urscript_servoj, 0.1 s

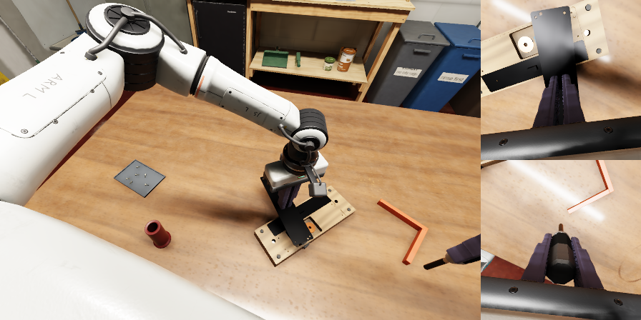R joints 95 66 -97 114 -89 87 18, 409 -305 194, 0 0 -100, 51 -86 0, 30. L joints 95 11 -117 89 -84 64 -63, 445 27 85, 0 0 -100, -67 74 0, 7. Torso joints 393. Base. Head 23 50. Camera 141 30 598, 59 25 -77, 39 -92 0
servoj([1.6628, 1.1469, -1.6960, 1.9941, -1.5546, 1.5174, 0.3128]) # right
rq_move(195) # right
servoj([1.6522, 0.1975, -2.0444, 1.5517, -1.4721, 1.1177, -1.0909]) # left
rq_move(241) # left
set_torso([0.393])
set_base([0.000, 0.000, 0.0000])
set_head([0.3967, 0.8737])

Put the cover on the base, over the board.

servoj([1.6659, 1.1479, -1.6940, 1.9966, -1.5532, 1.5199, 0.3142]) # right
rq_move(215) # right
servoj([1.6439, 0.1808, -2.0255, 1.5697, -1.4898, 1.1319, -1.4154]) # left
rq_move(255) # left
set_head([0.3956, 0.8739])
